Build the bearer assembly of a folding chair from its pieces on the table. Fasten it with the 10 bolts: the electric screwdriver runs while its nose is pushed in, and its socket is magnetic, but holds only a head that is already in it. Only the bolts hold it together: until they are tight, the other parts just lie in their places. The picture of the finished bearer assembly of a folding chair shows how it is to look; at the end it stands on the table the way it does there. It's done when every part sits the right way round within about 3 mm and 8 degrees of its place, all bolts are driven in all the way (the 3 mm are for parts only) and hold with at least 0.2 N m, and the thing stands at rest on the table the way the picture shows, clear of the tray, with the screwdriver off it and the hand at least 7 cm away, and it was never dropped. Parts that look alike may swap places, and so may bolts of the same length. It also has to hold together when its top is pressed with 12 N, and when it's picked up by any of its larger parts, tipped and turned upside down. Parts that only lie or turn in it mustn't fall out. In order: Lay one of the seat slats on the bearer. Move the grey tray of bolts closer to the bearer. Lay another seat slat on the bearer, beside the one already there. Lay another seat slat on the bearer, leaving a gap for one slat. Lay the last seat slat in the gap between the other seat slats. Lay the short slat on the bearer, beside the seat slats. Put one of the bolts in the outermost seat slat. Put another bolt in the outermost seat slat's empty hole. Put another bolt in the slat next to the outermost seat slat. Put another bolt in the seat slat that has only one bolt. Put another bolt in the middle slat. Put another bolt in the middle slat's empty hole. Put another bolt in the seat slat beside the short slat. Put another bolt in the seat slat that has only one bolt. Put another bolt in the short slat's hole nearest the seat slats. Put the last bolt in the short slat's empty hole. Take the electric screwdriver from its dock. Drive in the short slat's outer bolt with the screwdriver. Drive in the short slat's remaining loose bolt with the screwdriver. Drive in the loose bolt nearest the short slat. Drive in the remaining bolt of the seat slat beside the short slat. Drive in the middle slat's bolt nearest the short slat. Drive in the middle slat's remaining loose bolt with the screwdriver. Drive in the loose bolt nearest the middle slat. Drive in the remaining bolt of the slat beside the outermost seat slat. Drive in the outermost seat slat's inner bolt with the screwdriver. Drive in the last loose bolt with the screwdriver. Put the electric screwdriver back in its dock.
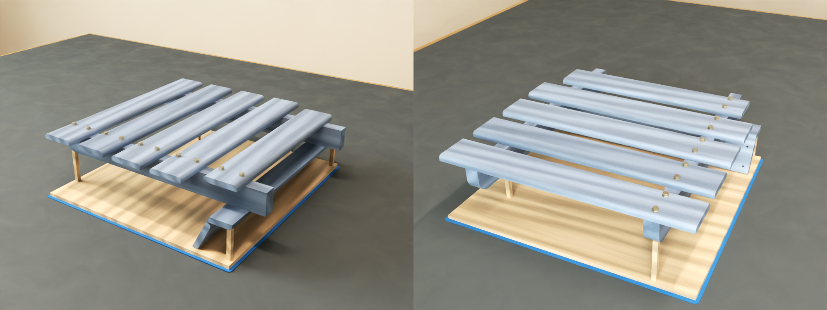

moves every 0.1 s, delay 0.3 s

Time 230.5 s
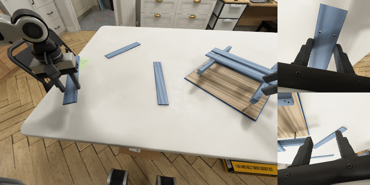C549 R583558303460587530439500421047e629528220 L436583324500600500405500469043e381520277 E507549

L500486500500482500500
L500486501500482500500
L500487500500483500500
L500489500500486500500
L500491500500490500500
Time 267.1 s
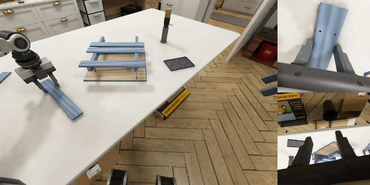C549 R583559303460587530439500421047e629528220 L400601341501600499564500577043e379530274 E507549

L500468500500481500500
L499468501499481500500
L500469501499480500500e502490502
L502470501500480500500
L504473501500481500500
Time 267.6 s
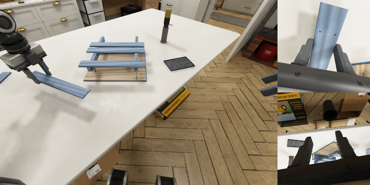C549 R583559303460587530439500421047e629528220 L400585341501600500536500593043e378527273 E507549

L506476502500481500500
L508479504500481500500
L510482504500481500500
L512485504500481500500
L515488505500481499500
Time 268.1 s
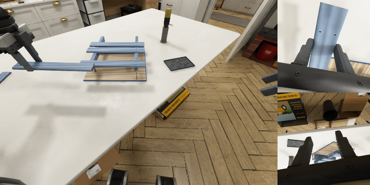C549 R583559303460587530439500421047e629528220 L402568342501600500497500600043e380522275 E507549

L516491506500481499500e507492509
L517493507500481500500
L518495508500480500500
L520497508500480500500
L521499508500481500500
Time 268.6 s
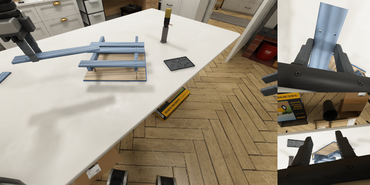C549 R583558303460587530439500421047e629528220 L408562344501600500466501594043e382520278 E507549

L522500508500481499500
L523500509500481499500
L524500509500481500500
L524500508501481500500
L523500508501481500500e513493511
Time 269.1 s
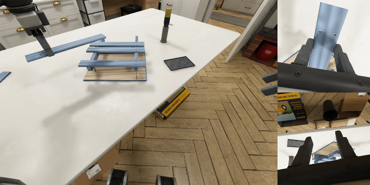C549 R583558303460587530439500421047e629528220 L419560349501600500434501575043e387517285 E507549

L523500508500481500500
L523499509500480500500
L522499508500480499500
L522500508500481499500
L522500508500481500500
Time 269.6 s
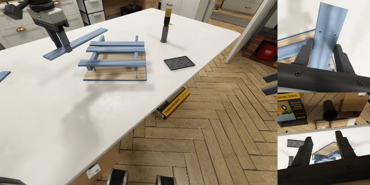C549 R583558303460587530439500421047e629528220 L431559353500600500412500548043e394514291 E507549

L523499508501481500500
L523499508501481500500
L523499508500481500500
L523499508500480500500
L523500509501480500500e519494510
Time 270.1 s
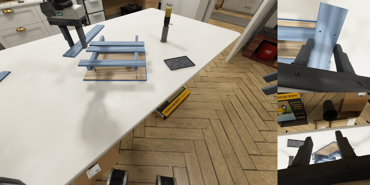C549 R583558303460587530439500421047e629528220 L443559357501600500401501513043e403513298 E507549

L523500509501481500500
L523500509500481500500
L523501509500481499500
L523501510500481499500
L523500509501481500500
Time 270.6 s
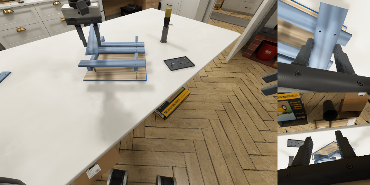C549 R583558303460587530439500421047e629528220 L455560362500600500403500477043e413511303 E507549

L523500509501481500500
L523500508500481500500
L522500508500481500500
L522500508500481500500
L522501508501481500500
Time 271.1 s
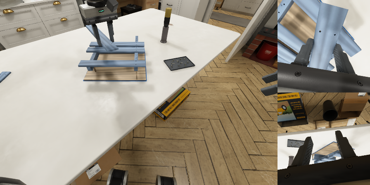C549 R583558303460587530439500421047e629528220 L467560367500600500417500445043e425511308 E507549

L521503507501480500500e528500503
L520505507500480500500
L518507507500481500500
L516510506500481500500
L513514506501481500500
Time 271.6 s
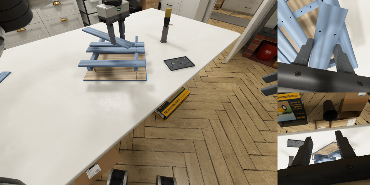C549 R583557303460587530439500421047e629528220 L480560371500600500445500416043e443512310 E507549

L512517506501481500500
L509521504500481500500
L507524502500482500500
L503523501500485501500
L501519500500489501500
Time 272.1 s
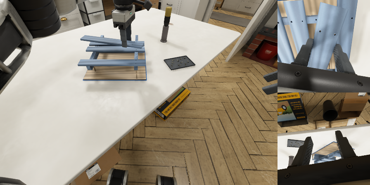C549 R583557303460587530439500421047e629528221 L487566374500600500474500403043e452516311 E507549

L500513500500493500500
hold
L500501500
hold
hold
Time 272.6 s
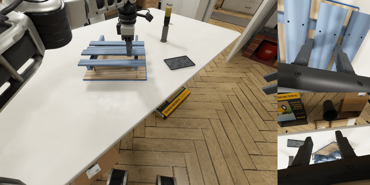C549 R583557303460587530439500421047e629528220 L489576375500600500499500400043e454521312 E507549

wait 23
L500502500
L500506499
L500508499
L500507500
L500505501
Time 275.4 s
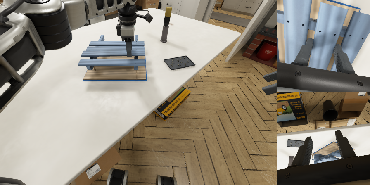C549 R583557303460587530439500421047e629528220 L489578374500600500499500400043e453522312 E507549

L500504501
L500503500500499500500
L500502500500498500500
L500502500500499500500
L500502500500501500500e500497500
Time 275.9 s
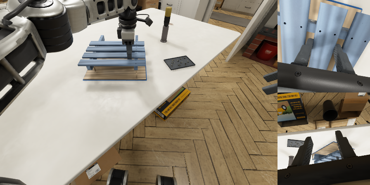C549 R583557303460587530439500421047e629528221 L489580375500600500499500400043e453523312 E507549

hold
L500502500500500500500
hold
hold
hold
hold
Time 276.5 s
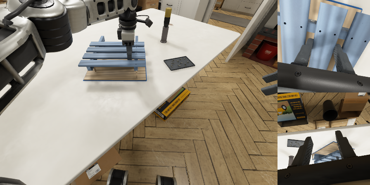C549 R583558303460587530439500421047e629528220 L489581375500600500499500400043e453523312 E507549

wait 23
L500502500500500500514
L500502500500500500505
hold
hold
hold
L500495500
L500489500
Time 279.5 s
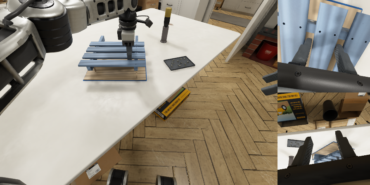C549 R583558303460587530439500421047e629528220 L489581375500600500499500400048e453523312 E507549

L500482500
L500477500
L500479500
L500484499
L500491500
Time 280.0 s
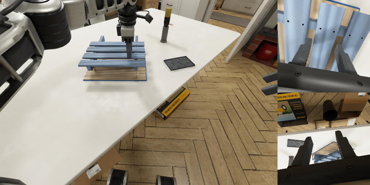C549 R583558303460587530439500421047e629528220 L489574375500600500499500400048e454520312 E507549

hold
L500500500
hold
hold
hold
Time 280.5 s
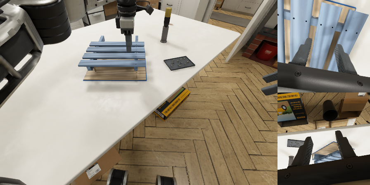C549 R583558303460587530439500421047e629528220 L489570375500600500499500400048e454518311 E507549

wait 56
E503500
E521500
E551500
E583500
E603500
E602500
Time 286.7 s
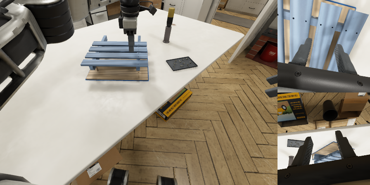C549 R589558296463587533433500426047e628528211 L500570375500600500492500400048e460518314 E511549

E579500
hold
hold
hold
hold
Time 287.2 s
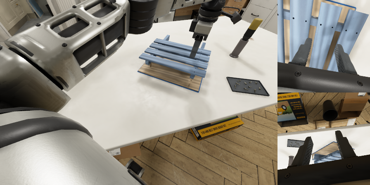C549 R609558249481587546407500463047e606528155 L565570359500600500448500414048e503518322 E538549

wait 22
L499498500
L497490501500499500500
L492483502500497500503
L479488504499494499500
L464497506499491499500e452487528
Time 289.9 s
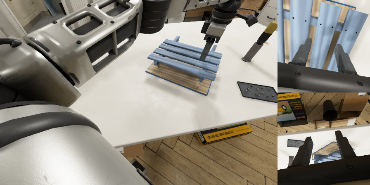C549 R610558247482587547406500465047e605528153 L567568358500600500447500415048e504518322 E539549

L455502509499489498500
L453505509499488498505
L452506509498487498500
L451506509498487498500e447498512
L451505509499487498500
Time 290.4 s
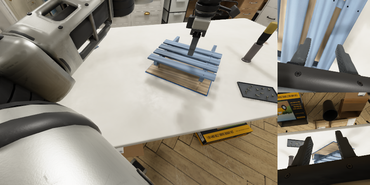C549 R610558247482587547406500465047e605528153 L552566361502600500459500409056e487513332 E539549

L450506509499487498505
L450506510499487498500
L451507510499487499500
L451507509500487499500
L450506508500488498505e454506491
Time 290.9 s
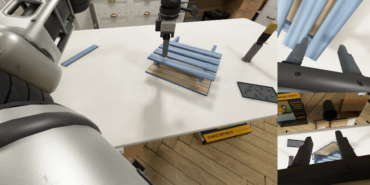C549 R610558247482587547406500465047e605528153 L525569366507600499482500402061e458513338 E539549

L450506509500488498500
L451506510500487498503
L451507510500487498500
L451507509500487498500
L450507509500487498500
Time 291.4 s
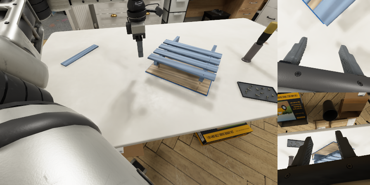C549 R610558247482587547406500465047e605528153 L499573371510599501506500400069e433517335 E539549

L449507511500487499505
L449507511500487499500
L450507511501487498500
L450507511501488498500
L450507510501488498505
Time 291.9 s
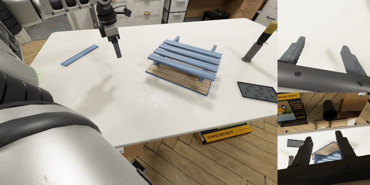C549 R610558247482587547406500465047e605528153 L472576376514599504530499404074e414524326 E539549

L451507510501487499500
L451507510501487499503
L451506510501487498500
L449506510501487498500e489511486
Re500500500 L449506510502487499500
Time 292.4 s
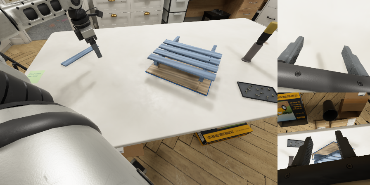C549 R610558247482587547406500465047e605528153 L443580383516598509553499415082e401531314 E539549

L449506510502487499505e493508490
Re500497500 L449506509502487499500
L449507509501487499500e498506496
L452506511502488499500
L453508511502488499500
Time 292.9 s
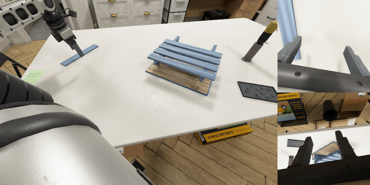C549 R610557247482587547406500465047e605528153 L419582388516597515570499429087e397533309 E539549

L465510509501491500500
L480514505501494500505
L492512502
hold
L500501500500500501497
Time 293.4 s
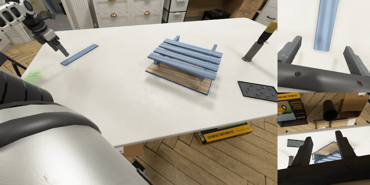C549 R610557247482587547406500465047e605528153 L397587393515597520583499444087e397534309 E539549

hold
L501499500500500500500
L501499501500500500507
L500500500
hold
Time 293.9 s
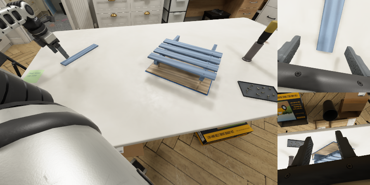C549 R610557247482587547406500465047e605528153 L395589393514597521584500445092e397534309 E539549

hold
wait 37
L501502500500500500486
L502507500
L503514499500499499468
L504520497500498499500
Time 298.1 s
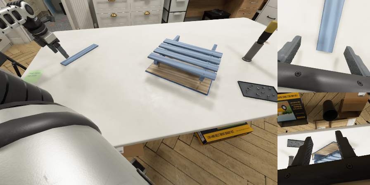C549 R610557247482587547406500465047e605528153 L395589393514597521584500445089e397534309 E539549

L504522496500497500500
L502519498
L501513499
L500506500
L500501500500500500503
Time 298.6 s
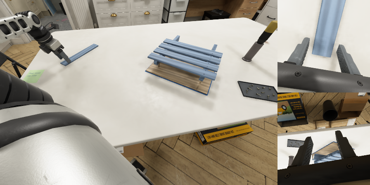C549 R610557247482587547406500465047e605528153 L397598392514597521585500448057e397534309 E539549

hold
L499500500500500500473
hold
L500500500
hold
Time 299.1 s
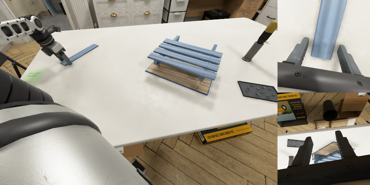C549 R610557247482587547406500465047e605528153 L397600392513597522585500448059e397534309 E539549

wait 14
L497500495
L492499486
L486499475
L482499468
L480500463e483512463
L479500462
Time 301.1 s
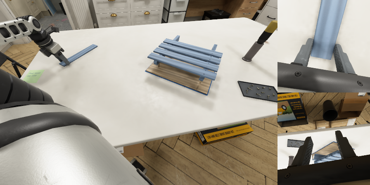C549 R610557247482587547406500465047e605528153 L395600388513597522585500448044e393536303 E539549

L479500461
L479500461
L479500462
L480501464e495505466
L483502468
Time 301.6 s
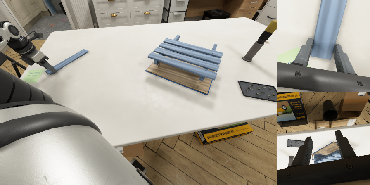C549 R610557247482587547406500465047e605528153 L384599368513597522585500448044e385540283 E539549

L486502475
L490502483
hold
L499502498499500500522
L499502500500500500500
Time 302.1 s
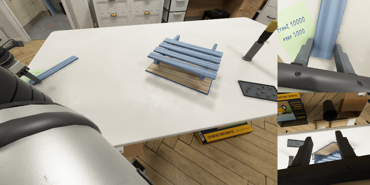C549 R610556247482587547406500465047e605528153 L375599353514597522585500448044e384541270 E539549

hold
hold
L500501501
hold
hold
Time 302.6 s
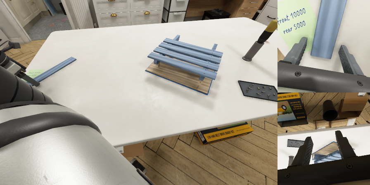C549 R610556247482587547406500465047e605528153 L374599351514597522585499448066e384541269 E539549

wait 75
L500499501
L501490503
L505480509
L513477522
L520480534
L523483541
L524484543
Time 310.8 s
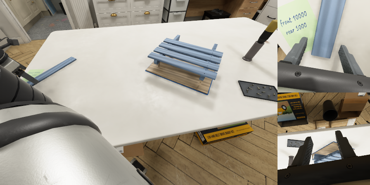C549 R610556247482587547406500465047e605528153 L375595352514597522585500448066e384539269 E539549

L526485544
L527486544
L526487542
L524490537
L517499526
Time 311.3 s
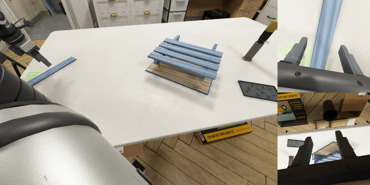C549 R610556247482587547406500465047e605528153 L387586373514597521585499448066e387535289 E539549

L509507515
L503507506
hold
L500500500
hold
